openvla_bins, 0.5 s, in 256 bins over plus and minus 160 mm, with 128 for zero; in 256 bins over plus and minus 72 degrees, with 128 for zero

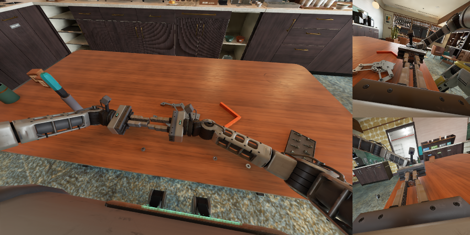R -91 21 451, -99 -11 8, 13 -78 61, 23. L -118 18 453, 99 11 -9, -14 78 -61, 11. Base. Head 8 52. Camera 1249, 0 -61 -79

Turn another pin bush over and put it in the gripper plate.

125 128 129 127 128 128 1 127 129 128 128 128 128 1 128 128 128 128 128
